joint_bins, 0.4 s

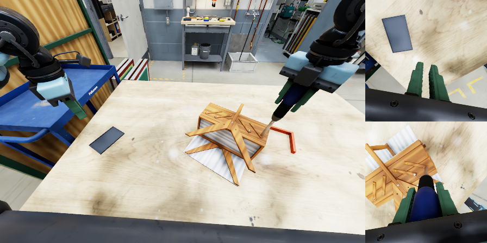R joints 146 52 -101 102 -71 98 100, 485 -283 321, 0 -1 -100, -77 -64 1, 34. L joints 125 64 -79 111 -80 105 -2, 451 337 283, 0 0 -100, -77 -64 0, 12. Torso joints 403. Base. Head 3 48. Camera 193 5 547, 67 4 -74, 5 -100 0

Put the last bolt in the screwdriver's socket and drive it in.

128 128 128 128 128 128 128 56 128 128 128 128 128 128 128 27 128 128 128 128 128 128
